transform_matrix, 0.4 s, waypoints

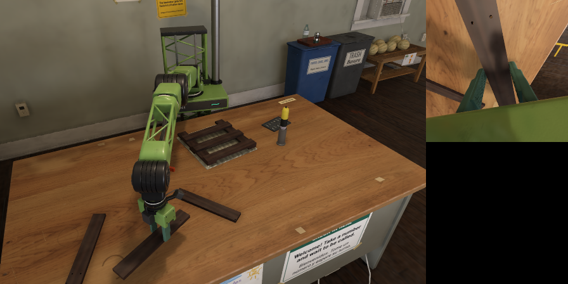R 1151 -251 102, 0 -1 -100, 75 66 -1, 47. Base. Camera 1798 -211 876, -81 17 -56, 21 98 -1
matrix: -0.658 0.753 -0.002 1.151 0.753 0.658 -0.006 -0.251 -0.003 -0.005 -1.000 0.102; gripper: 0.047
base: 0.000 0.000 0.000

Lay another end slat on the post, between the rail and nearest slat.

matrix: -0.659 0.753 0.001 1.151 0.753 0.659 -0.005 -0.251 -0.004 -0.002 -1.000 0.102; gripper: 0.037
base: 0.030 -0.123 0.190
